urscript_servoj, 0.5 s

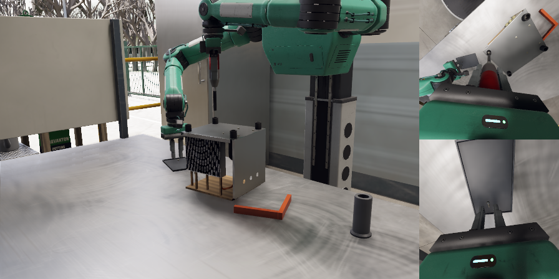R joints 55 56 -90 104 -118 67 -20, 485 -310 25, 0 0 -100, 96 -28 0, 20. L joints 88 11 -84 100 -91 96 45, 495 -65 347, 0 0 -100, 69 72 0, 34. Torso joints 727. Camera 1343 864 438, -64 -73 -24, -75 67 -3
servoj([0.9572, 0.9763, -1.5753, 1.8099, -2.0528, 1.1665, -0.3487]) # right
rq_move(208) # right
servoj([1.5433, 0.1853, -1.4646, 1.7496, -1.5844, 1.6751, 0.7939]) # left
rq_move(176) # left
set_torso([0.727])

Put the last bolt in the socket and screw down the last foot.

servoj([0.9531, 0.9714, -1.5840, 1.8010, -2.0690, 1.1549, -0.3890]) # right
rq_move(224) # right
servoj([1.5443, 0.1853, -1.4636, 1.7497, -1.5834, 1.6760, 0.7941]) # left
rq_move(199) # left
